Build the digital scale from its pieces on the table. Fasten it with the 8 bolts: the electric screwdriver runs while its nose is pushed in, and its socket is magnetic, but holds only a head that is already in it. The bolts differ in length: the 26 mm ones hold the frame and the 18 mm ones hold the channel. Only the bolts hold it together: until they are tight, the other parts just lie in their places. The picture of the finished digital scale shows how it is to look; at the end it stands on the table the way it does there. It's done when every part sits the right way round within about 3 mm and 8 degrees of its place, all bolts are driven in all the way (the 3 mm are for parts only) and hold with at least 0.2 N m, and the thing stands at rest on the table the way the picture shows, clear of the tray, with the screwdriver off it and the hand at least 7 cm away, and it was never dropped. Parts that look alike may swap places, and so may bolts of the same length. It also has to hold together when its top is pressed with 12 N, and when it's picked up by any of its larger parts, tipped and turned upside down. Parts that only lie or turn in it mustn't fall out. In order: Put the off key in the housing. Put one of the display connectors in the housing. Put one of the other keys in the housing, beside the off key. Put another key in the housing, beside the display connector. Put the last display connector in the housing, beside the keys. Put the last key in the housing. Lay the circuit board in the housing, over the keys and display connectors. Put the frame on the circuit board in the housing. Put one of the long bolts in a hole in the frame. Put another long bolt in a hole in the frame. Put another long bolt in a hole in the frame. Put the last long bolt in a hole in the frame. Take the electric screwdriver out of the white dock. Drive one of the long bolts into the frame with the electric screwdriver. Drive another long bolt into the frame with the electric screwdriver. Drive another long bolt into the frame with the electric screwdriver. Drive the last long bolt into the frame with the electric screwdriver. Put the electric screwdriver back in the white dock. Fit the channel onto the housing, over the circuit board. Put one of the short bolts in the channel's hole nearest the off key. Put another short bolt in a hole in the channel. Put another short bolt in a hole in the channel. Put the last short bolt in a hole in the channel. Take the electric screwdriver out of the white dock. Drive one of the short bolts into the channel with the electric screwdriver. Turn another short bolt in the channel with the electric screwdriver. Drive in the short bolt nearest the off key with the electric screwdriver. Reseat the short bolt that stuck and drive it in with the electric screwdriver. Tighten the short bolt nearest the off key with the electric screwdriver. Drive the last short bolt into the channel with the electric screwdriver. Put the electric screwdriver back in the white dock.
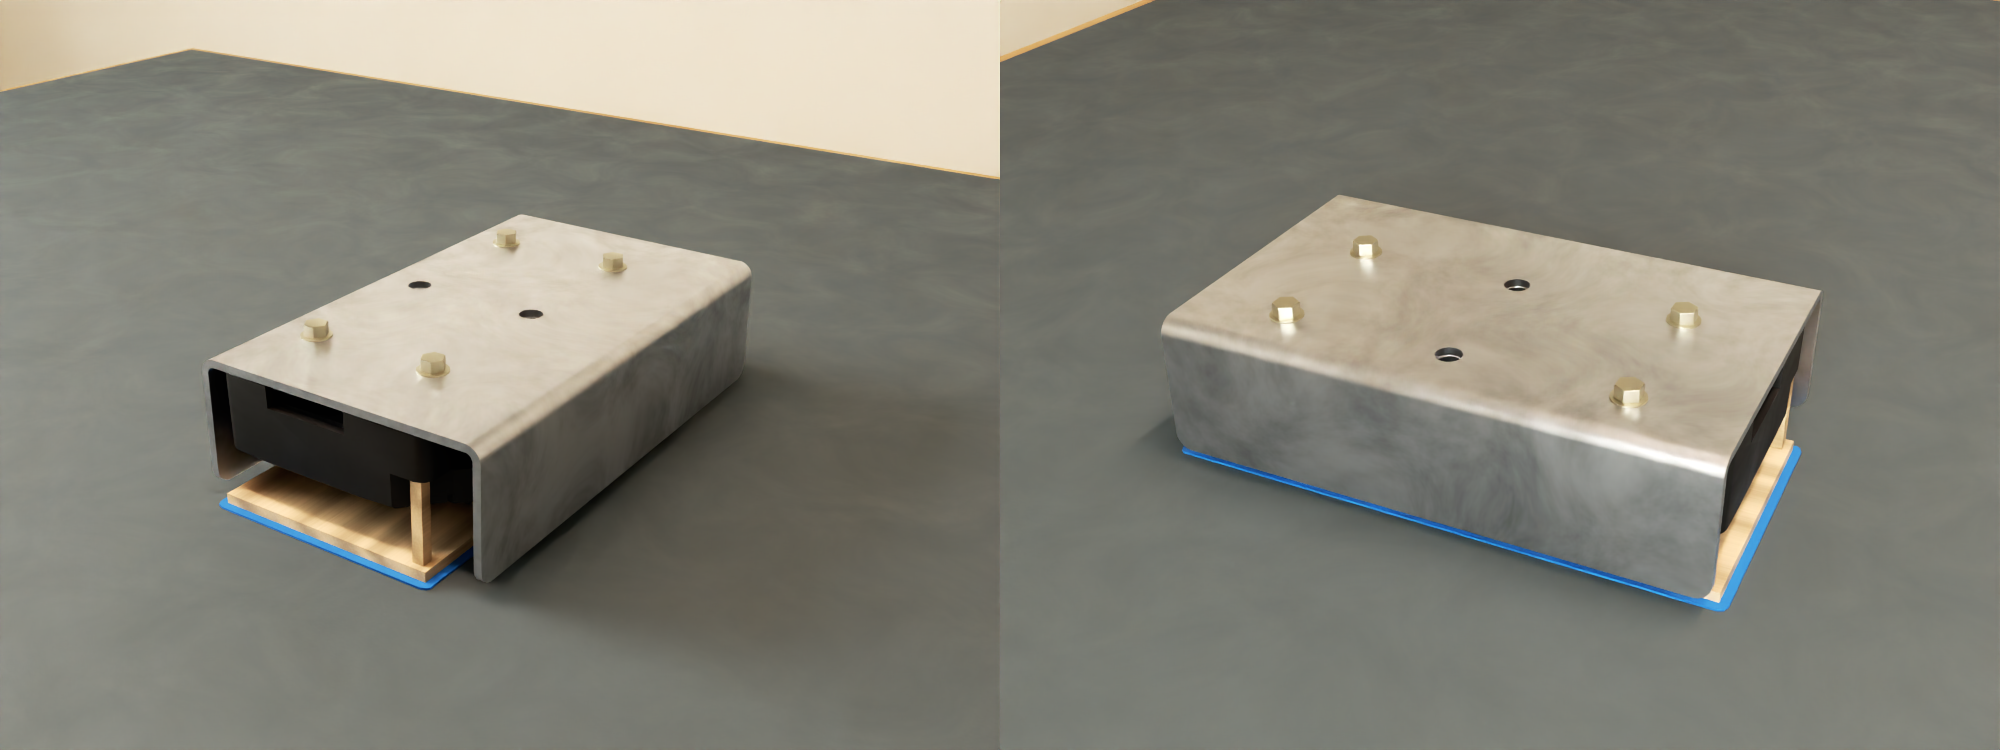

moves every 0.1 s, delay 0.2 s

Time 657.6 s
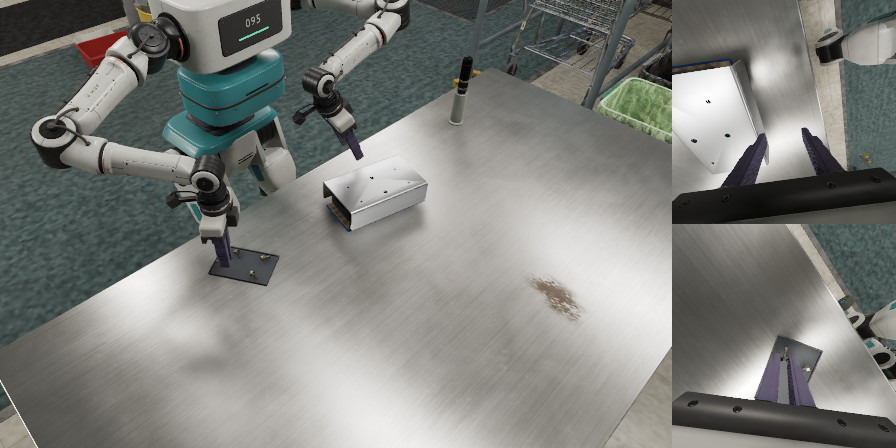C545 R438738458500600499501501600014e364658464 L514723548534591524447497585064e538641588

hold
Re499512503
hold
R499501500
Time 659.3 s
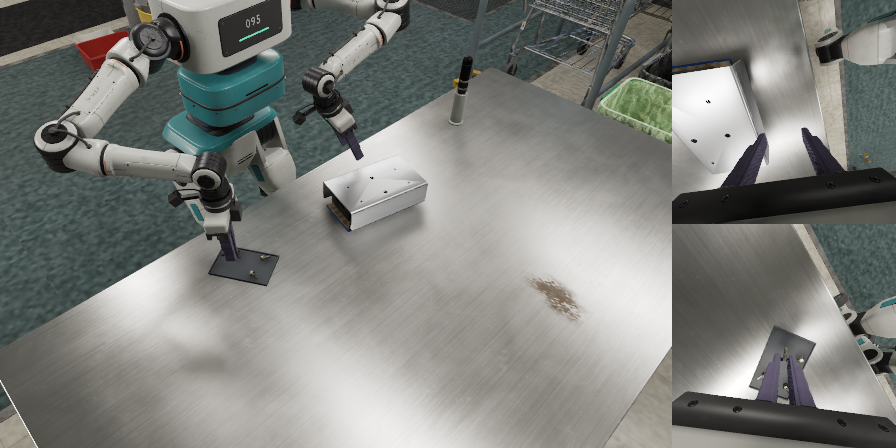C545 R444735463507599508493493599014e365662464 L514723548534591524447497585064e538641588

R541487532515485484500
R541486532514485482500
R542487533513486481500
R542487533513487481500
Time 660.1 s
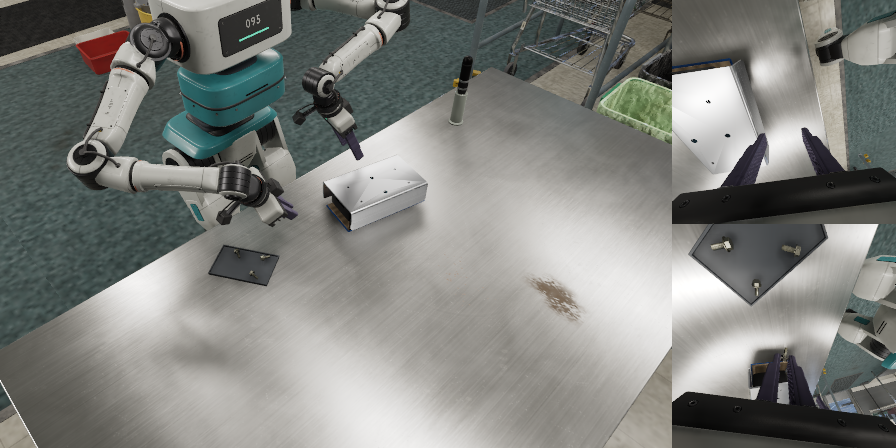C545 R480724492539573556442472576014e381676465 L514723548534591524447497585064e538641588

R539484531510491476500
R539484529510492476500
R537487527509494478500
R533493524507496481500
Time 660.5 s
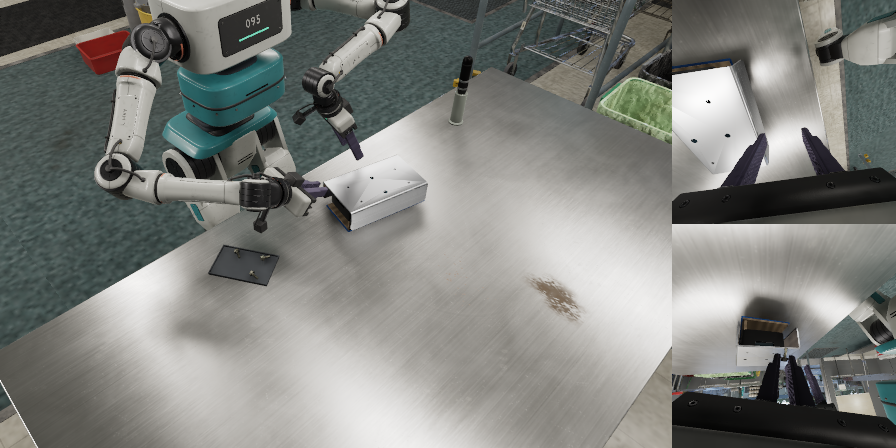C545 R497717506551546573423485563014e392688471 L514723548534591524447497585064e538641588

R525501518505497485500
R517508512504498489500
R508513506502499494500
R502514503
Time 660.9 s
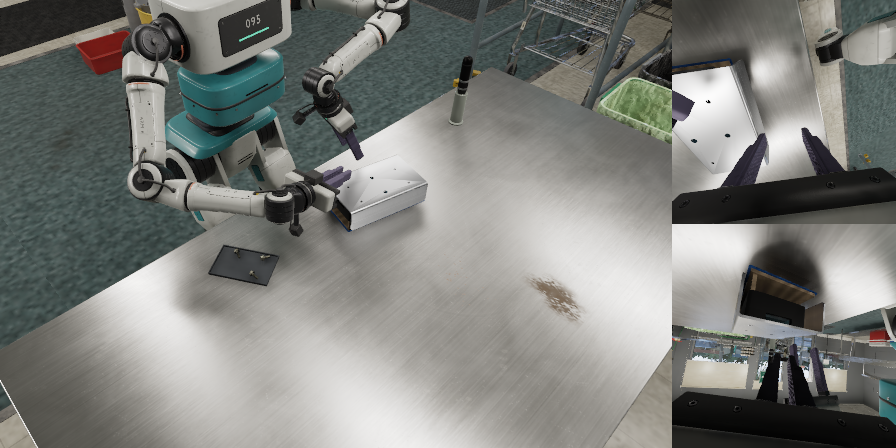C545 R510715516555524580417500556014e402697479 L514723548534591524447497585064e538641588

R500511501
R500507500
R500503500
hold
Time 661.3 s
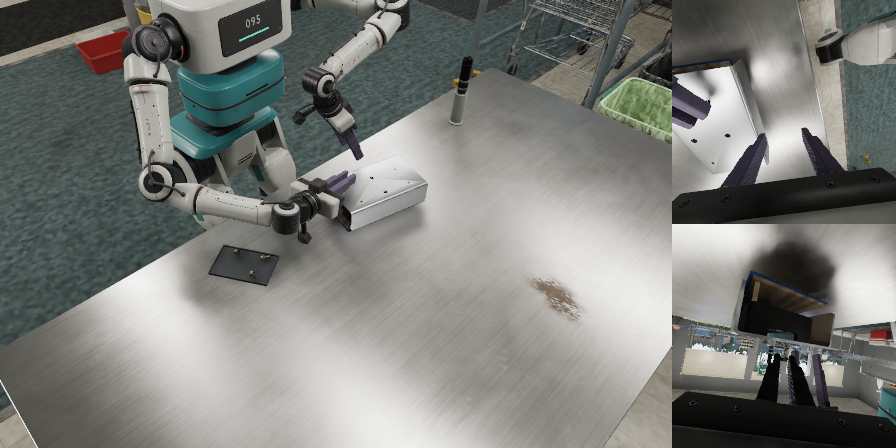C545 R512720517555521581417502556014e403698481 L514723548534591524447497585064e538641588

hold
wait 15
R500501500
R499502500499500502500
R499503501
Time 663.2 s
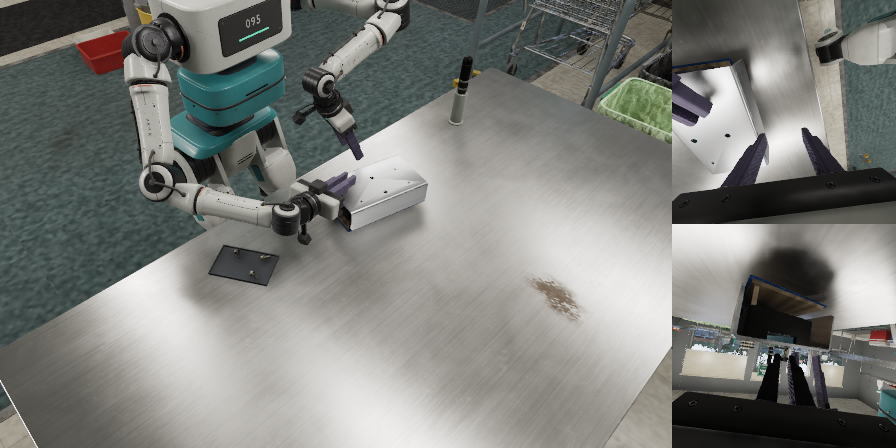C545 R512721517555521581417502556014e403699481 L514723548534591524447497585064e538641588

R500503500
R500503500
R500502500
hold
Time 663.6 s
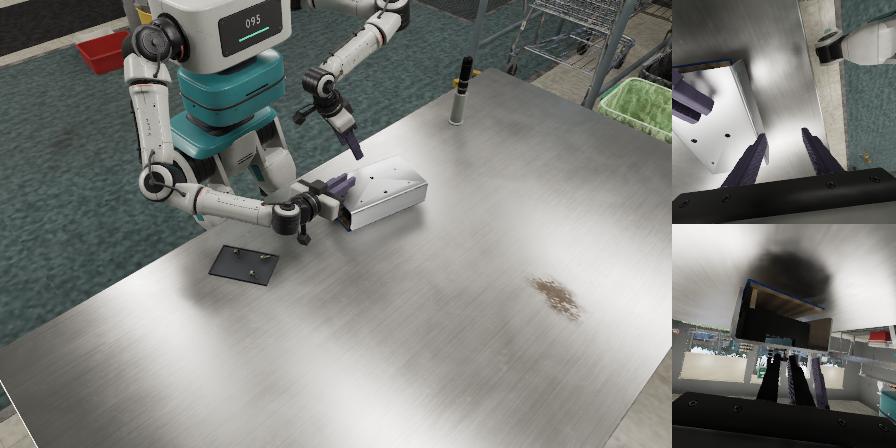C545 R511722517555523581417501556014e403698481 L514723548534591524447497585064e538641588

R500501500
hold
hold
hold
hold
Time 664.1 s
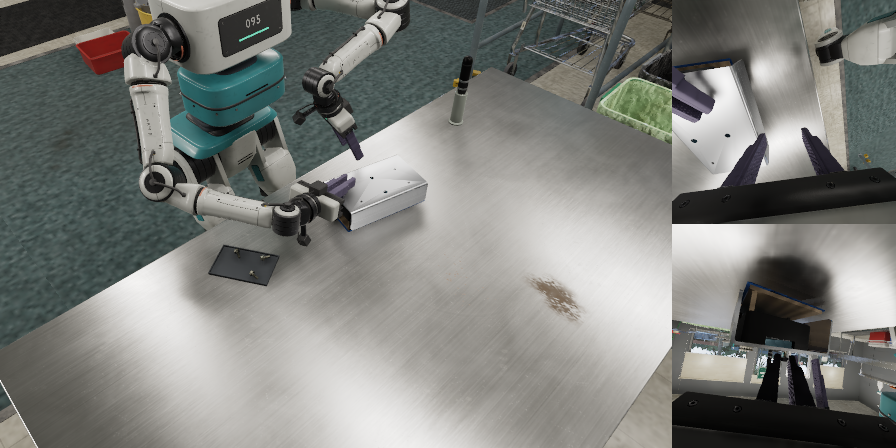C545 R511723517555523581417501556014e403698481 L514723548534591524447497585064e538641588

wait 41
R500502500
R500503500
R500504500
R500503500500500500515
R500502501500500500508
hold
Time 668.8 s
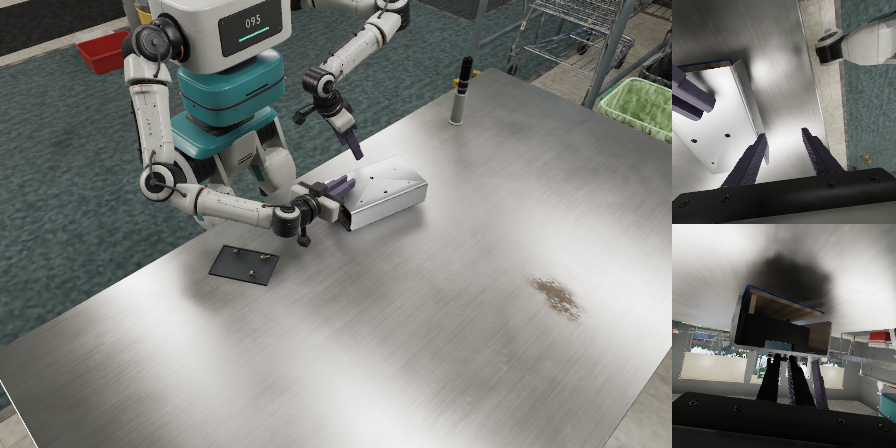C545 R511724517555523581417501556014e403699482 L514723548534591524447497585064e538641588

R500500500
hold
hold
hold
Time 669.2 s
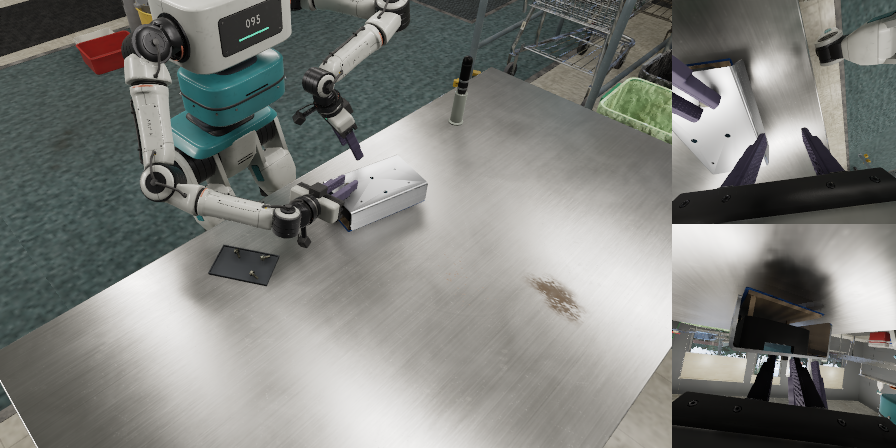C545 R511724517555523581417501556029e403699482 L514723548534591524447497585064e538641588

hold
hold
hold
hold
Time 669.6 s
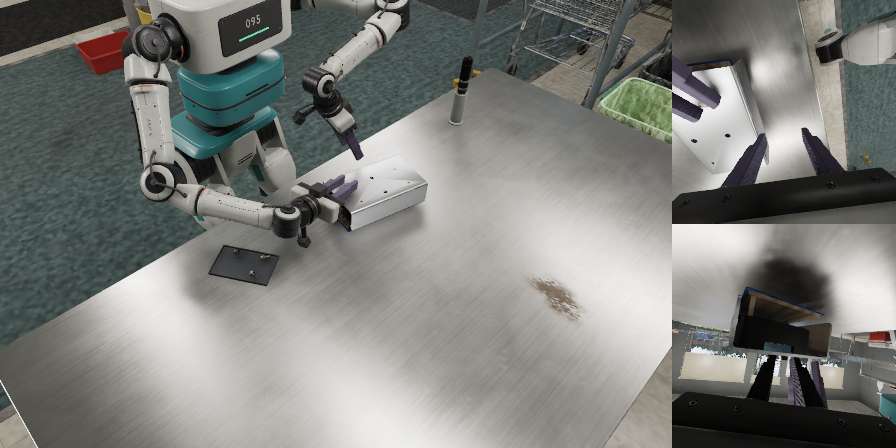C545 R511724517555523581417501556022e403699482 L514723548534591524447497585064e538641588

hold
R500499499
R498497498
R496494496
R494487493
R491482489498499500500
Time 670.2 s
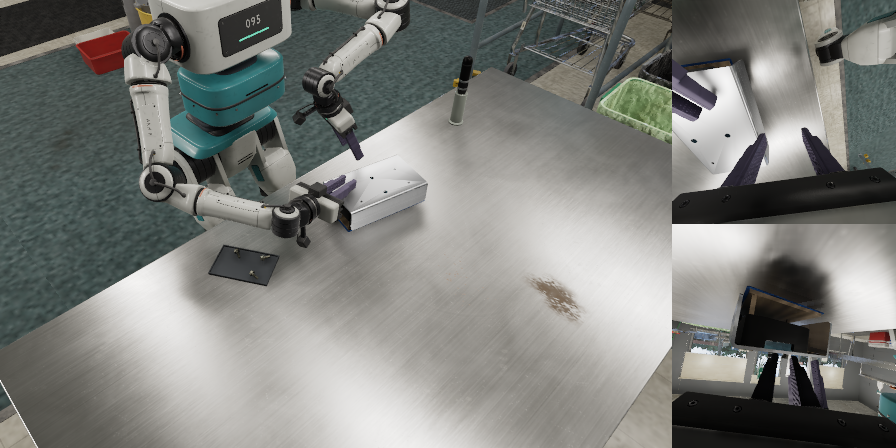C545 R511723516555523581417501556022e402698481 L514723548534591524447497585064e538641588

R486482486494498500500
R479486484489497500504
R471494482482496500500
R466504480477494499500
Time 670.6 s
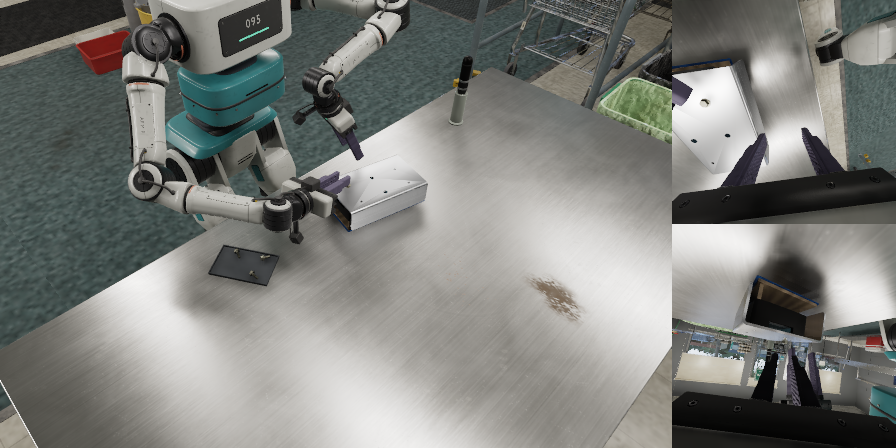C545 R504716510553530579416507554022e397693475 L514723548534591524447497585064e538641588

R463511478474491499500
R461514477472490500505
R459515476472488501500
R458515475473487502497
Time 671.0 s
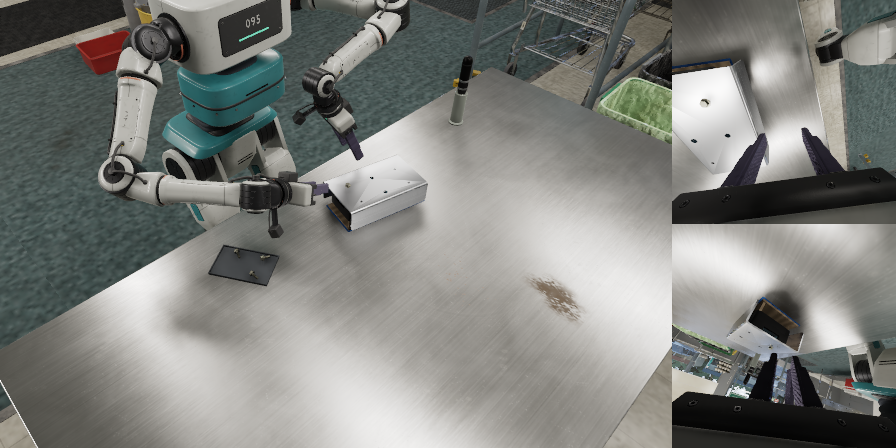C545 R488720500545559567411526537027e385683469 L514723548534591524447497585064e538641588

R458515475474486503500
R458514476474485505500
R458513476475483506507
R457513475476483507500
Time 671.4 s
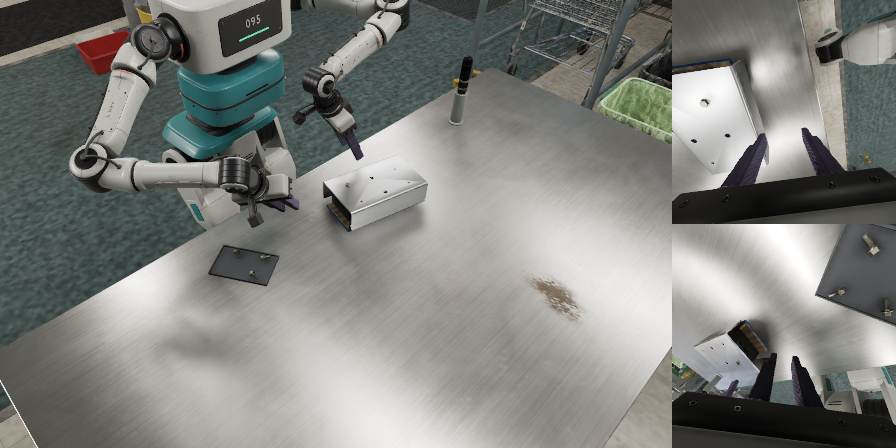C545 R469726489530584545405531505024e375674465 L514723548534591524447497585064e538641588

R456512474477482508500
R458511475478482509500
R464510478481484509500
R472508482485487508500
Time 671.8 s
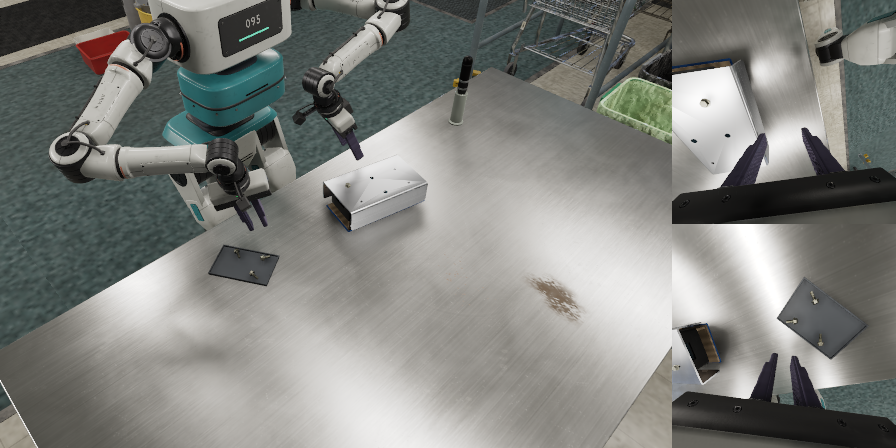C545 R450731477511598518406516470024e368667465 L514723548534591524447497585064e538641588

R481506488489491506500
R488504493493495504500
R494502497
hold
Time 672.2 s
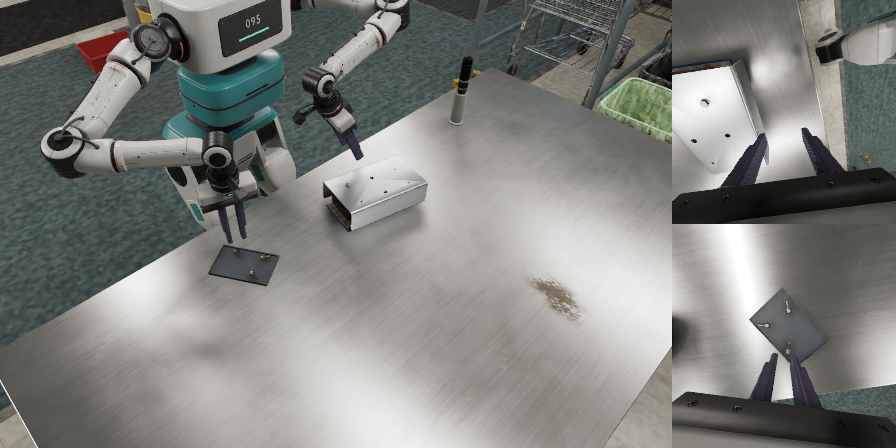C545 R441734471501600501411501455024e366665465 L514723548534591524447497585064e538641588

hold
hold
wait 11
R500503499
R501508499500501500500
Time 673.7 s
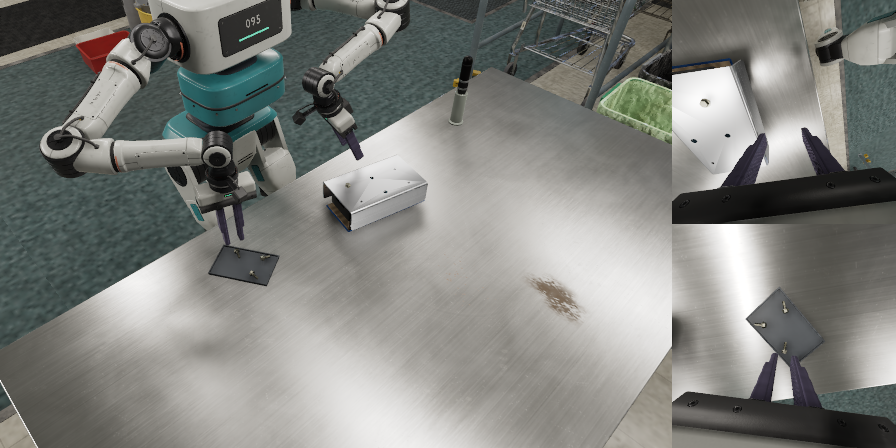C545 R441734471501600500411501455024e366665465 L514723548534591524447497585064e538641588

R501514500
R500518500500501500500
R500517500
R500513500
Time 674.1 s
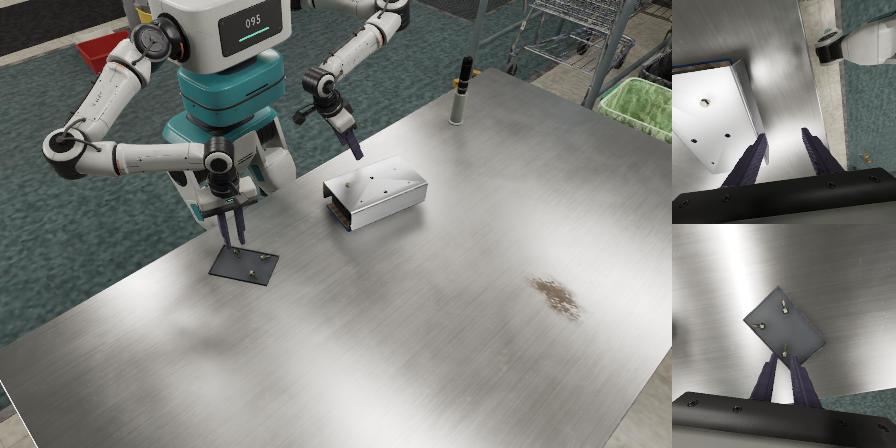C545 R441740471501600501410501456024e366667466 L514723548534591524447497585064e538641588

R500508500
R500504500500500500484
R500502500
hold
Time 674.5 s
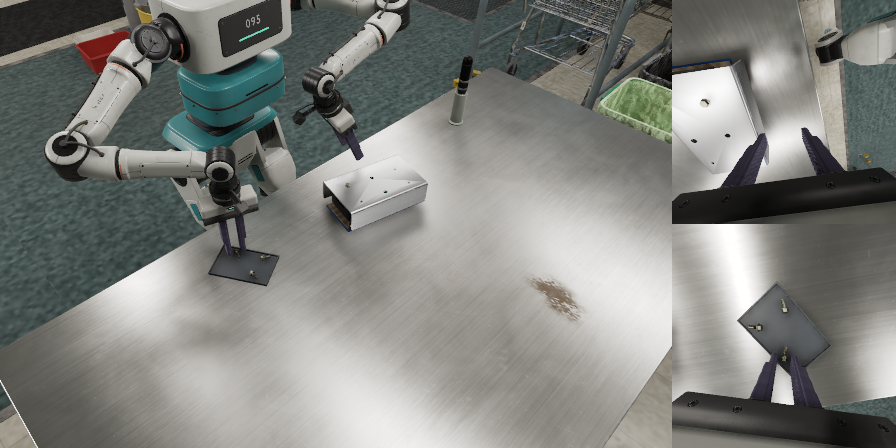C545 R441744471501600501410501456024e367668466 L514723548534591524447497585064e538641588

hold
hold
hold
hold
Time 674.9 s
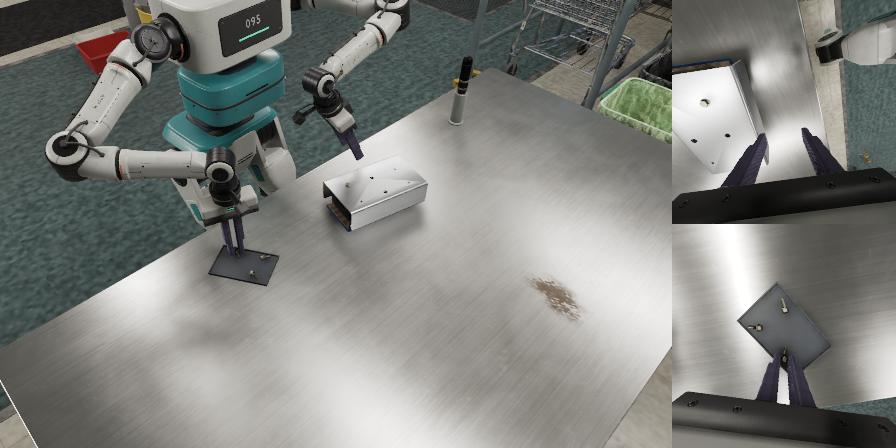C545 R441744471501600501410501456014e367668466 L514723548534591524447497585064e538641588

hold
R500499500
R500493500
R500486500
R500483500
R500484500
R500490500
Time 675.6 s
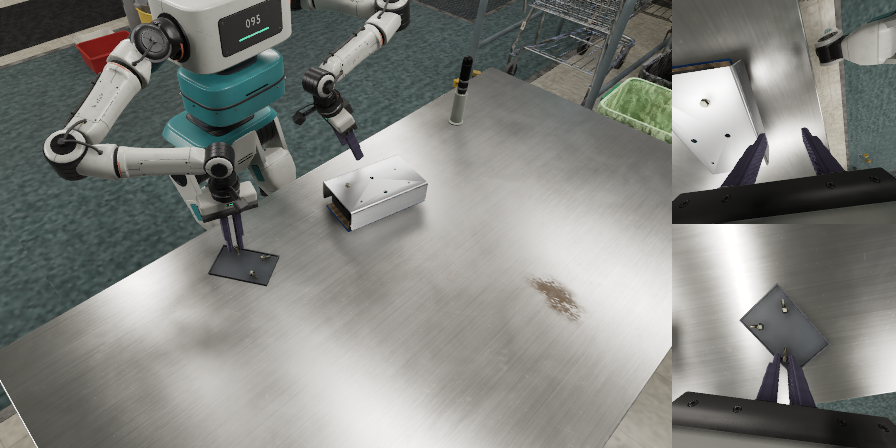C545 R441739471501600500410501456014e366667466 L514723548534591524447497585064e538641588

R500497500
hold
hold
hold
hold
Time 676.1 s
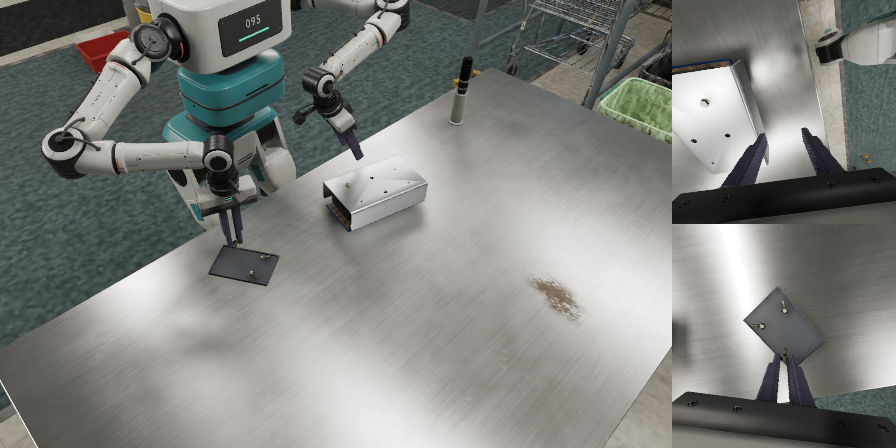C545 R441737471501600501410501456014e366666465 L514723548534591524447497585064e538641588

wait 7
R501500500
R505498502501502499500 L501497500498500503500
R511496505503504497500 L503493501496500506500
R521493510505507495500 L506487501492500510500
R531491514508510493500 L507482501489500514500e518491544
R540488518511513492500 L509480502489500516500
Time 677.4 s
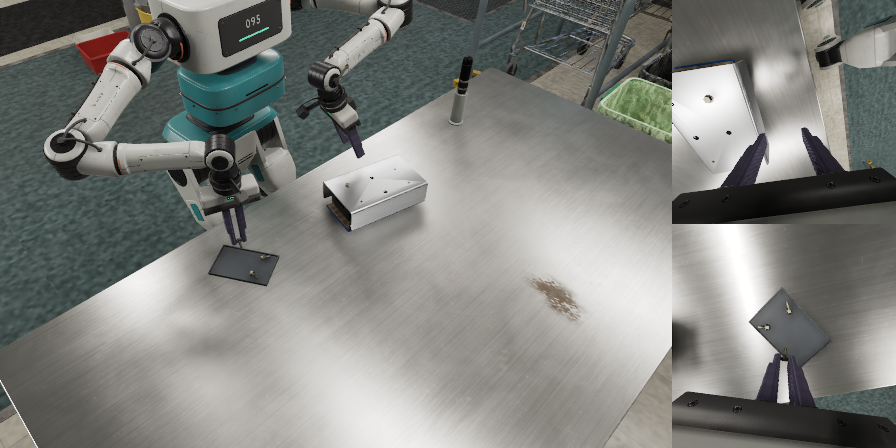C545 R446735473505600505408507462014e368667465 L515720549525595517448499585064e542640596

R546485522513514491500 L509480502489500516500
R548482522513515490500 L508485501491500512500
R548481522514515490500 L505490500494500508500
R547481521516515491500 L502495499
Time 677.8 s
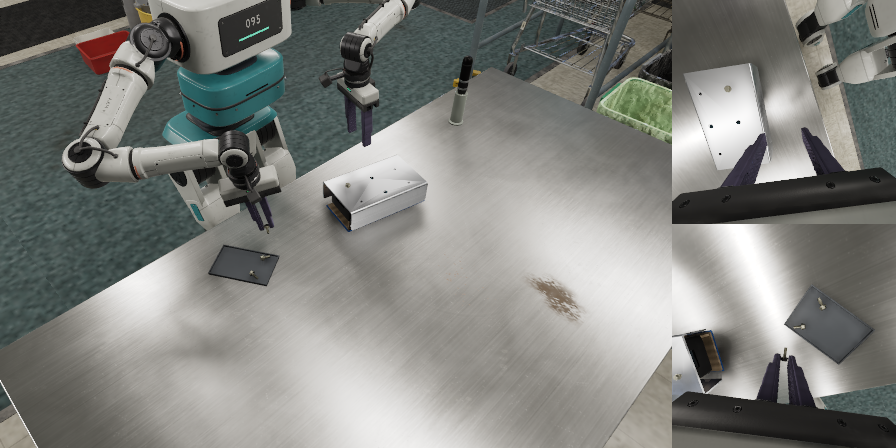C545 R465728483520596520404524485014e378672464 L519712549504600501448501585064e547638616

R546482520517515492500
R548483521517514493500 L500500500500500500500
R550484522517513493500
R550487522517513494500
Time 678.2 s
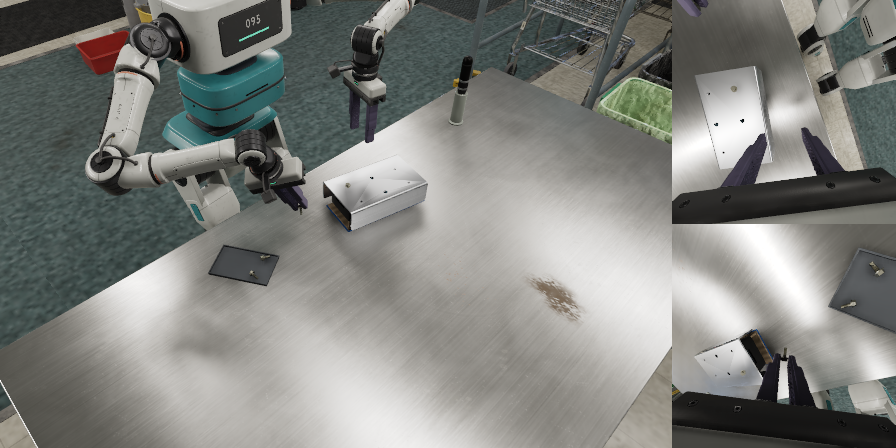C545 R486720492537585537407535514014e389678466 L520710549501600499448501585064e548639619

R549490522518513494500
R549492522519512494500
R549495521519511495500
R549496521520510496500e529520521
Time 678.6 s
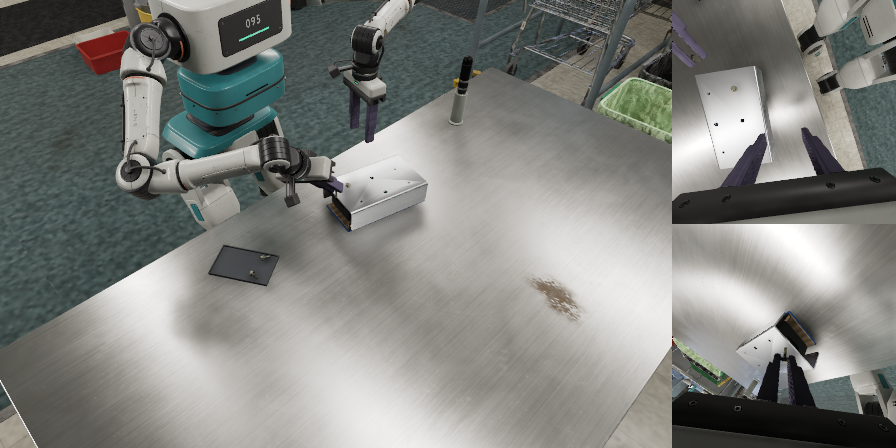C545 R509715503552569551415534541014e401685470 L520710549501600499448501585064e548639619

R548496522521510496500
R548497521521510497500
R549499520520509497500
R547500519519507497500
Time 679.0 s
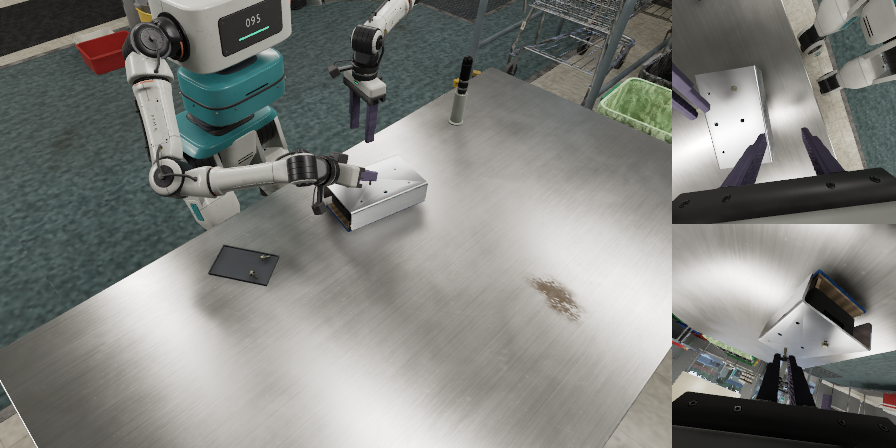C545 R530713512563548561424520562014e415693480 L520710549501600499448501585064e548638619

R542503518518506498500
R533508514515505499500
R523513509510503499500
R513516504505502499500
